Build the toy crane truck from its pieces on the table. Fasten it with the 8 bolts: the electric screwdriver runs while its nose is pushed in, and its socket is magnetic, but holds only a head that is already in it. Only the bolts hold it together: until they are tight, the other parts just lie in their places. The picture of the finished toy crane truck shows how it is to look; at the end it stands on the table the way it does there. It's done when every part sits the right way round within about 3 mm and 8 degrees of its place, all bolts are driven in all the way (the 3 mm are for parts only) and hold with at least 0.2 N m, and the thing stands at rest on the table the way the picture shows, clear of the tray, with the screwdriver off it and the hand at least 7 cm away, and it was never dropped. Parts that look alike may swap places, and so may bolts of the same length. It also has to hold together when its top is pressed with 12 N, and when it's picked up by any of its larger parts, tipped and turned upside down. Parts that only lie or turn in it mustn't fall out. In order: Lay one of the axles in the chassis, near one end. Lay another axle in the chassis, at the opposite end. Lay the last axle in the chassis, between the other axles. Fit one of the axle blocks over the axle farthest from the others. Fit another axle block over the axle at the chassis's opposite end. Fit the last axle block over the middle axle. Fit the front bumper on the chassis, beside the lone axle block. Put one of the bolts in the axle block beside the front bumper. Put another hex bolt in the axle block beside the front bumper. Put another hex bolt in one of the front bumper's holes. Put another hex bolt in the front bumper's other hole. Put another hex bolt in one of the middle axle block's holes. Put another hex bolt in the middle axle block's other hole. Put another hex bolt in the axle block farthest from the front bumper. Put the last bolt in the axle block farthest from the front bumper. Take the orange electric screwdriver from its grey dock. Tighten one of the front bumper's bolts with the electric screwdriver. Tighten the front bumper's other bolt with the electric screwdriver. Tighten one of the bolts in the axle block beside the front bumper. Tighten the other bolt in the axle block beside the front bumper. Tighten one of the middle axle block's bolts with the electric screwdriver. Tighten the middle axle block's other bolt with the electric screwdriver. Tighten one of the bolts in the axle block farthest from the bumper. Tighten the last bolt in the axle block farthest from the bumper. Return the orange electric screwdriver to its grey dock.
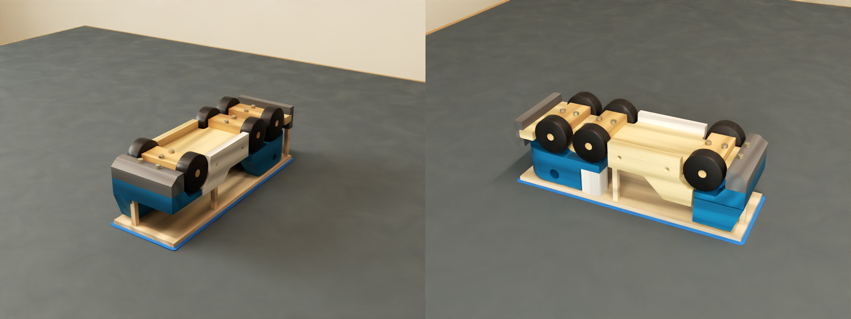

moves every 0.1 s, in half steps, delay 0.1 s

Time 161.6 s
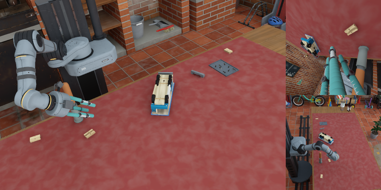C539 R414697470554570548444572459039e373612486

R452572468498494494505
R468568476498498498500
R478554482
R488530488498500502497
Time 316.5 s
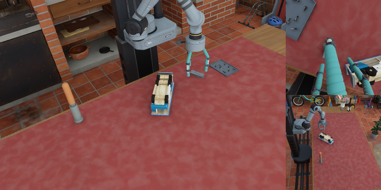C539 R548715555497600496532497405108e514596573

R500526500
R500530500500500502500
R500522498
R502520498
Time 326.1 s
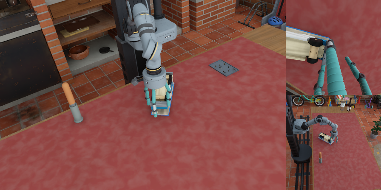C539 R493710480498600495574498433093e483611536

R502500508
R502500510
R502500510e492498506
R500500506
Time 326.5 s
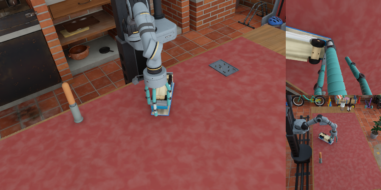C539 R493710482498600495574498433093e483610537

R498502504
hold
R500502502
R500504500
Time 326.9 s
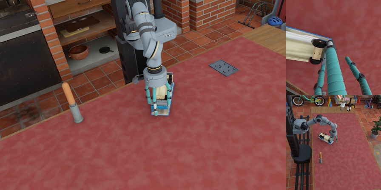C539 R493710483498600495574498433093e482610537

R500506500
R500506500
R500504500
hold
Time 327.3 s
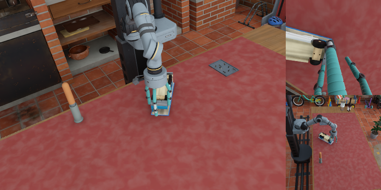C539 R493711483498600495574499433093e482610537

hold
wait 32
R500500500500500500514
R500500500500500500511
hold
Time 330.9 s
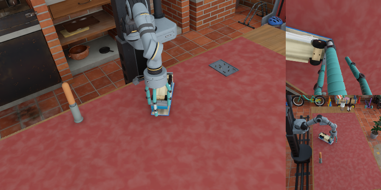C539 R493711483498600495574499433095e482611537

hold
hold
hold
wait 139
R500490500
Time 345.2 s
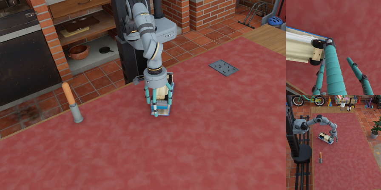C539 R493711483498600495574498433105e482611537

R500470502
R500450502
R504436504
R518440516500512500492
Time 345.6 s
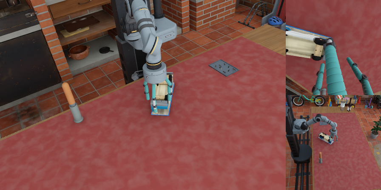C539 R493703483498600495574498433105e481608539

R545462539500534498500
R567480559500552498485
R573490567500560498500
R573494569502564498489
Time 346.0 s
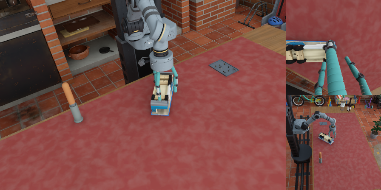C539 R504695492498600495552496415088e485601546

R573498571502564496500
R573502571502564496489
R573502569502566496500
R573500567502566496490
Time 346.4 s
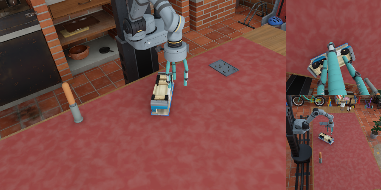C539 R520695508498600496505496400069e493595555

R573498565502564498500
R573500565502564498490
R573502565502566498500
R573504567502566498489
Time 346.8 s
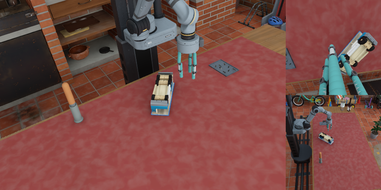C539 R536695522498600497457497410053e502593561

R573502567500564496500e536502525
R575500565500564496489
R575500565502566498500
R577502565502566498490
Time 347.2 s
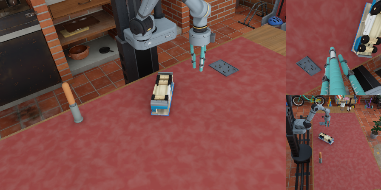C539 R553695537499600498419498441034e510592567

R575504567502564498500
R573502567502564498491
R571504567500562498500
R571510565500558498492
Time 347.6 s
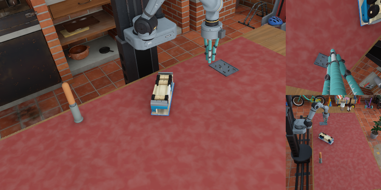C539 R569696551499600499401499487017e522593573

R571516563502554498500
R559524551502540498500
R539532533500518498500
R518528520500504498500
